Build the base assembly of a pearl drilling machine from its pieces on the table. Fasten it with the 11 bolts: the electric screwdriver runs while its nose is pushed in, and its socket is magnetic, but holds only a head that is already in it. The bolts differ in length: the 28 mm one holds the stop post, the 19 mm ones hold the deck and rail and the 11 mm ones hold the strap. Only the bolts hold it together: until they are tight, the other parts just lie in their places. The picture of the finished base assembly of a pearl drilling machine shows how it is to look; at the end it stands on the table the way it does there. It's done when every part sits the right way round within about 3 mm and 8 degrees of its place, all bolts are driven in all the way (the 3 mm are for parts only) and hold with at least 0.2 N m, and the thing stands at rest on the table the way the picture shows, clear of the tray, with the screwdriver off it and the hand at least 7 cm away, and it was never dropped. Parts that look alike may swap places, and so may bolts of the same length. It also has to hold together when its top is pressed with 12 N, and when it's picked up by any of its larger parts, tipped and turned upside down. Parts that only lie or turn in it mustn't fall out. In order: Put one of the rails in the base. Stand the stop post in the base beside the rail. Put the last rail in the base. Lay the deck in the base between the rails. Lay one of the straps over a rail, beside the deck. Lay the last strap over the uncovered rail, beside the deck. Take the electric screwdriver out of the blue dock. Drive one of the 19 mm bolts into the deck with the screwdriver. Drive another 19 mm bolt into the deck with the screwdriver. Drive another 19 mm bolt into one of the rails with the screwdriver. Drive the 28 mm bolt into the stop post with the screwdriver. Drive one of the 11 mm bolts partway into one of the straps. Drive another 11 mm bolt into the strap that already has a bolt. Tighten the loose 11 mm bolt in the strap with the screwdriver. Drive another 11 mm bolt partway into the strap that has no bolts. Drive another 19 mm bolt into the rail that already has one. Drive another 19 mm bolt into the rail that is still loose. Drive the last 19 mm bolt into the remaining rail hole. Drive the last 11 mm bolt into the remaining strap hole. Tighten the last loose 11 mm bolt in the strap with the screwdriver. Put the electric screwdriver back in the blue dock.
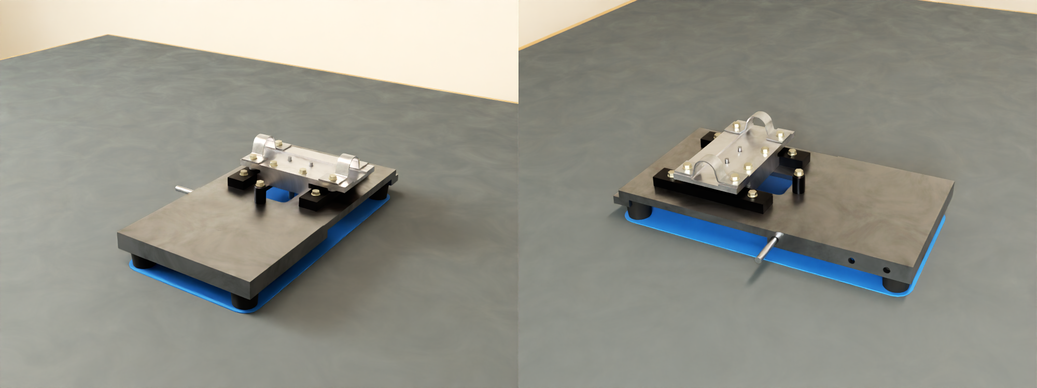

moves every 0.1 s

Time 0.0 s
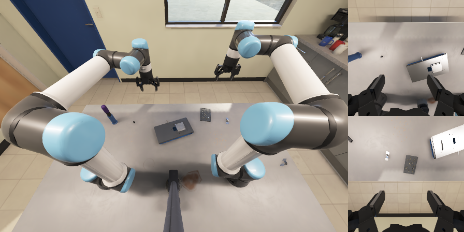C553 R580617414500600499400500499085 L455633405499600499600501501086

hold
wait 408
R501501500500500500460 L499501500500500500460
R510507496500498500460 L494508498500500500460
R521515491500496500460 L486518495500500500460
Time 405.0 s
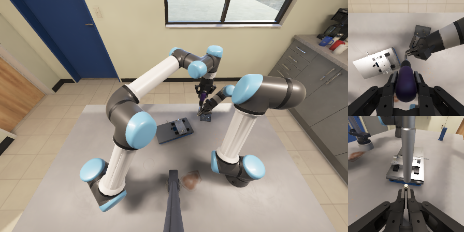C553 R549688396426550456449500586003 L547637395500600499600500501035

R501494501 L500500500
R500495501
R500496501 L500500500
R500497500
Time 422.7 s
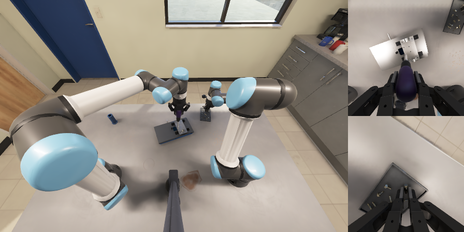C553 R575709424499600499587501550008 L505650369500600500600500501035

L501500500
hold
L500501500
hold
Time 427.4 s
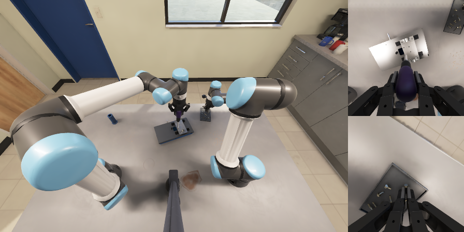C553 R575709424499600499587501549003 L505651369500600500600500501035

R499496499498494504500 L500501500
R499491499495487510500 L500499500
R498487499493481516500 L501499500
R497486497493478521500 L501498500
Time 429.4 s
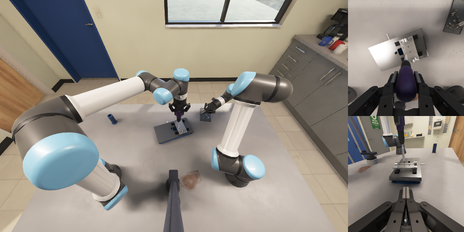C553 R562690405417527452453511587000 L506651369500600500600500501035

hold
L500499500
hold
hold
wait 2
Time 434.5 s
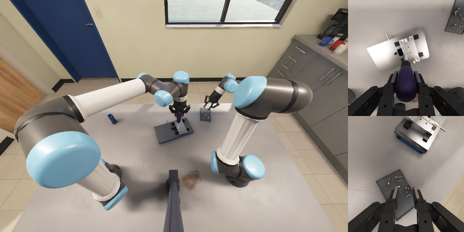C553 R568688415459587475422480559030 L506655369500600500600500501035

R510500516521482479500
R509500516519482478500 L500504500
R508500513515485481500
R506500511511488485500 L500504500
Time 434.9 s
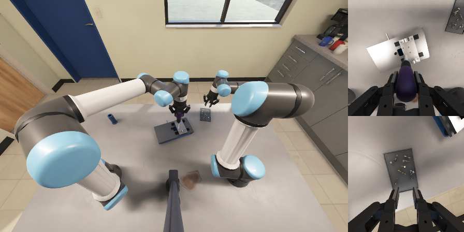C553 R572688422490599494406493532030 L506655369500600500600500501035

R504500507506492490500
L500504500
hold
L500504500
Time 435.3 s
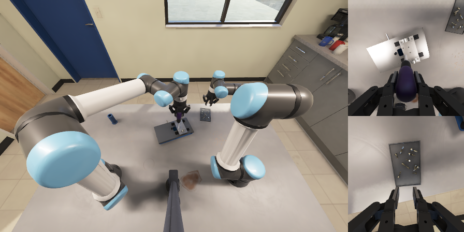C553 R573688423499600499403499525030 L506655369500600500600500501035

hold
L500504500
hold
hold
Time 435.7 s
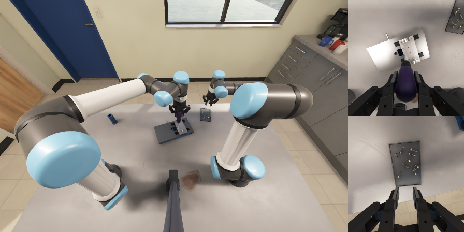C553 R573688423499600499403499525030 L506655369500600500600500501035

L500504500
hold
L500504500
hold
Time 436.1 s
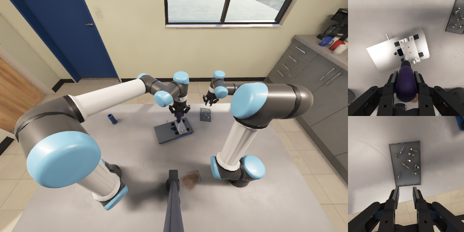C553 R573688423499600499403499525030 L506655369500600500600500501035

L500504500
hold
L500504500
hold
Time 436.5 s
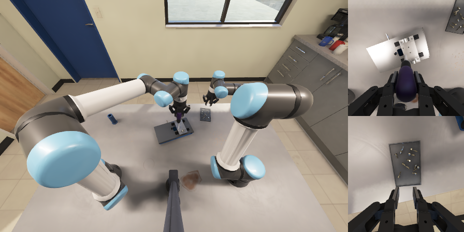C553 R573688423499600499403499525030 L506656369500600500600500501035

L500504500
hold
L500504500
hold
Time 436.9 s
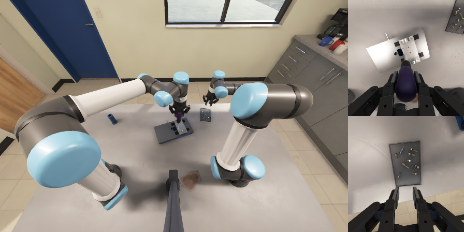C553 R573688423499600499403499525030 L506656369500600500600500501035

L500504499
hold
L500504500
hold
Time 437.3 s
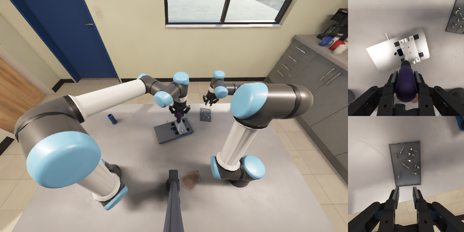C553 R573688423499600499403499525030 L506656369500600500600500501035

L500504500
hold
hold
L500504500
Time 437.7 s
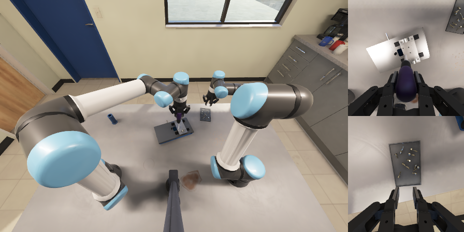C553 R573688423499600499403499525030 L506656369500600500600500501035

hold
L500504500
hold
L500505500
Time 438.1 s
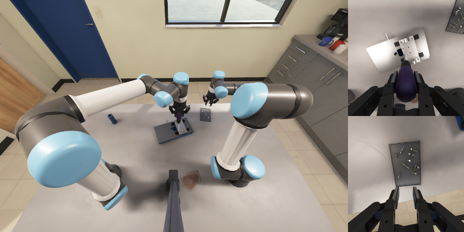C553 R573688423499600499403499525030 L506656369500600500600500501035

hold
hold
hold
hold
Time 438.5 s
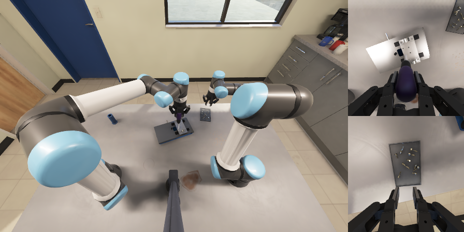C553 R573688423499600499403499525030 L506656369500600500600500501035

hold
hold
hold
hold
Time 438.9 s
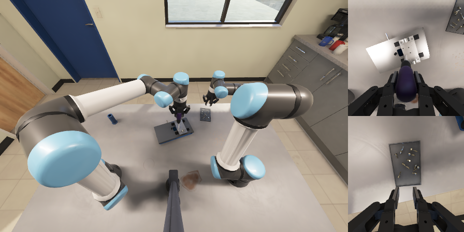C553 R573688423499600499403499525030 L506656369500600500600500501034

hold
hold
hold
hold
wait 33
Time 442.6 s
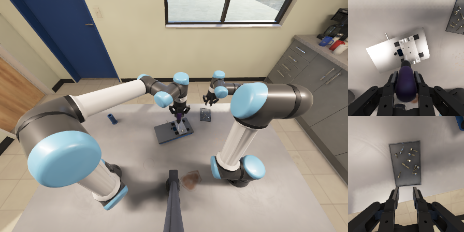C553 R573688423499600499403499525030 L506656369500600500600500501034

hold
hold
hold
hold
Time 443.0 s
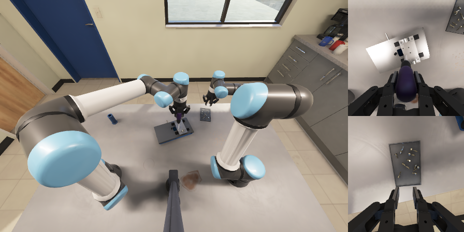C553 R573688423499600499403499525030 L506656369500600500600500501034

hold
hold
hold
hold
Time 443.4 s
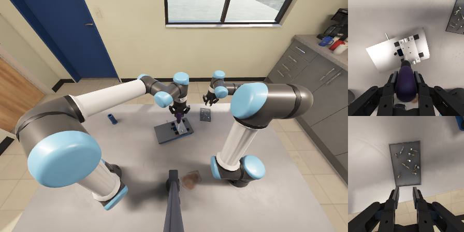C553 R573688423499600499403499525030 L506656369500600500600500501034

hold
hold
hold
hold
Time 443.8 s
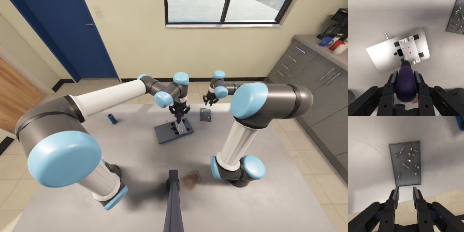C553 R573688423499600499403499525030 L506656369500600500600500501034

hold
hold
hold
hold
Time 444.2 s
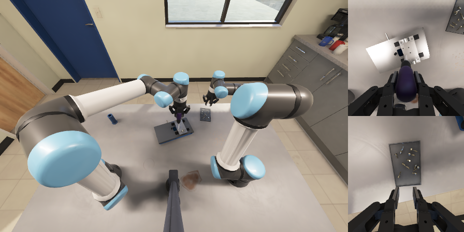C553 R573688423499600499403499525030 L506656369500600500600500501034

hold
hold
hold
hold
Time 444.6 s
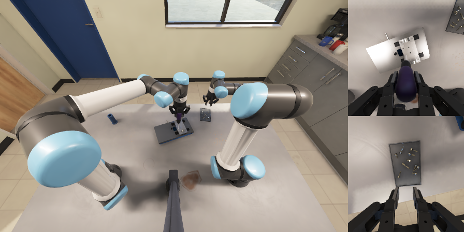C553 R573688423499600499403499525030 L506656369500600500600500501034

hold
hold
hold
hold
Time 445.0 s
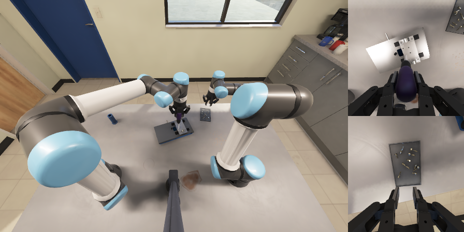C553 R573688423499600499403499525030 L506656369500600500600500501034

hold
hold
hold
hold
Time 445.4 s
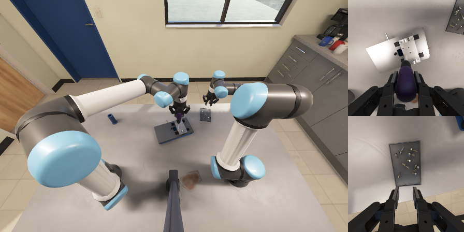C553 R573688423499600499403499525030 L506656369500600500600500501034

hold
hold
hold
hold
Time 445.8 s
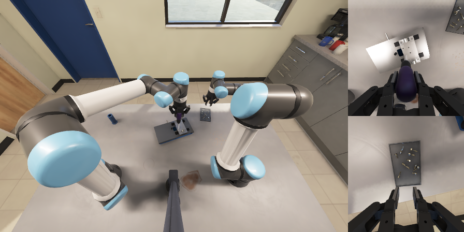C553 R573688423499600499403499525030 L506656369500600500600500501034

hold
hold
hold
hold
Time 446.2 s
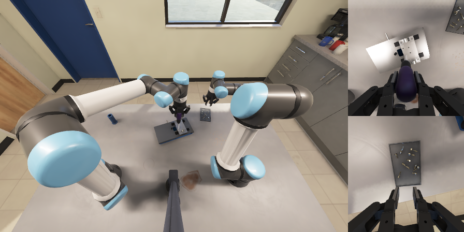C553 R573688423499600499403499525030 L506656369500600500600500501034

hold
hold
hold
hold
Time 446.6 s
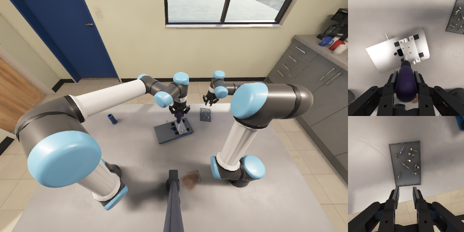C553 R573688423499600499403499525030 L506656369500600500600500501034

hold
hold
hold
hold
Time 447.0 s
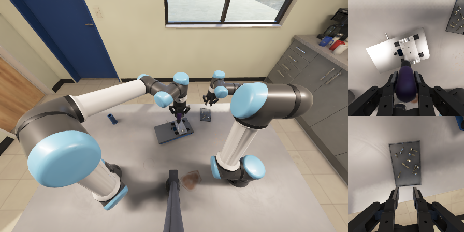C553 R573688423499600499403499525030 L506656369500600500600500501034

hold
hold
hold
hold
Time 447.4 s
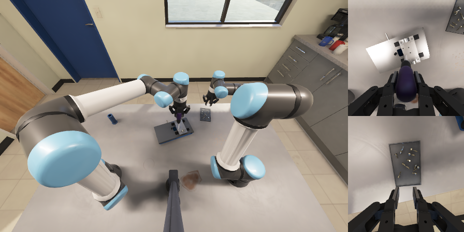C553 R573688423499600499403499525030 L506656369500600500600500501034

hold
hold
hold
hold
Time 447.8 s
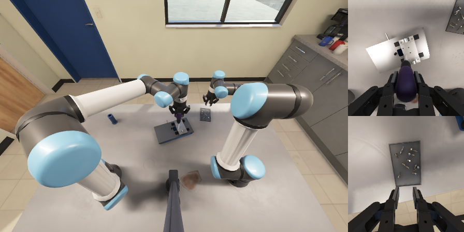C553 R573688423499600499403499525030 L506656369500600500600500501034

hold
hold
hold
hold
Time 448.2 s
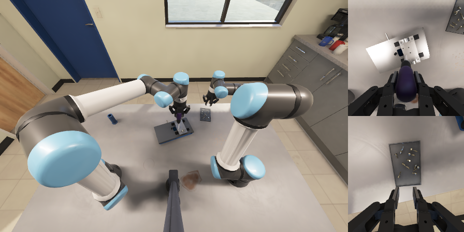C553 R573688423499600499403499525030 L506656369500600500600500501034

hold
hold
hold
hold
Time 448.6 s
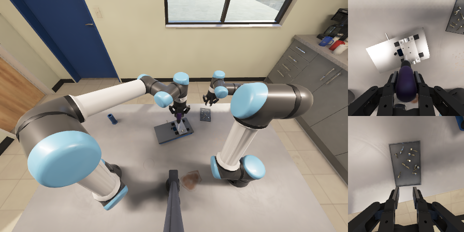C553 R573688423499600499403499525030 L506656369500600500600500501034

hold
hold
hold
hold
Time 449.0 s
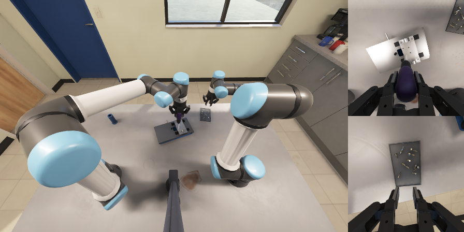C553 R573688423499600499403499525030 L506656369500600500600500501034

hold
hold
hold
hold
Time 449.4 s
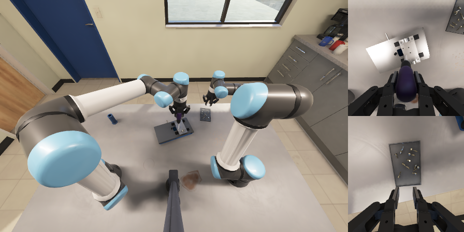C553 R573688423499600499403499525030 L506656369500600500600500501034

hold
hold
hold
hold
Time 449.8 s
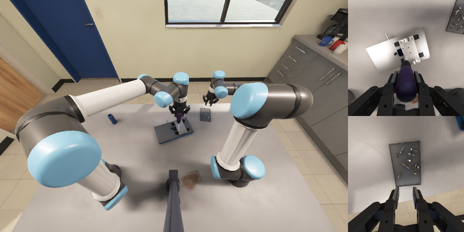C553 R573688423499600499403499525030 L506656369500600500600500501034

hold
hold
hold
hold
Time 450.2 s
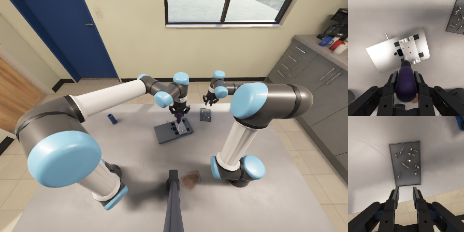C553 R573688423499600499403499525030 L506656369500600500600500501034

hold
hold
hold
hold
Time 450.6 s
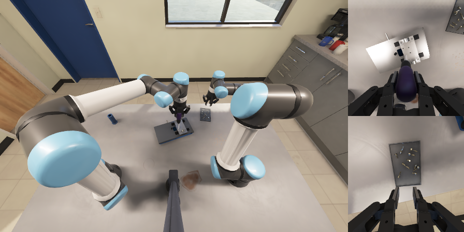C553 R573688423499600499403499525030 L506656369500600500600500501034

hold
hold
hold
hold
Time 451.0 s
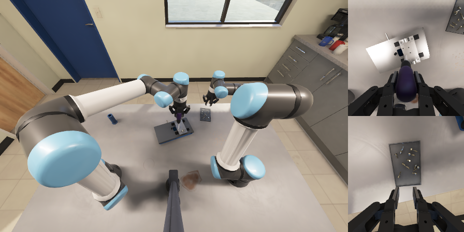C553 R573688423499600499403499525030 L506656369500600500600500501034

hold
hold
hold
hold
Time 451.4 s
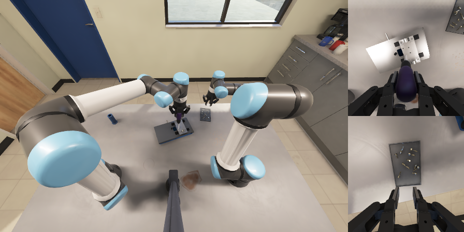C553 R573688423499600499403499525030 L506656369500600500600500501034

hold
hold
hold
hold
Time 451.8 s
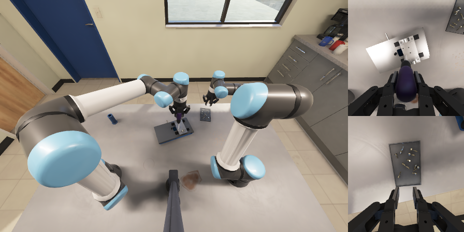C553 R573688423499600499403499525030 L506656369500600500600500501034

hold
hold
hold
hold
